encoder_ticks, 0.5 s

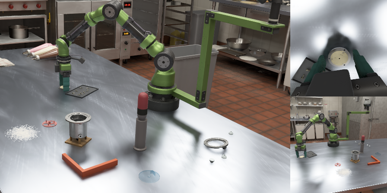R joints 45 46 -11 86 -5 58 -63, 298 -390 14, 0 -1 -100, -21 -98 1, 70. Camera 1037 1230 657, -57 -74 -36, -81 59 6
2557,2568,1918,3026,1994,2703,1336,70

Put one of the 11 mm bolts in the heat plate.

2507,2495,1855,3045,1968,2815,1467,36
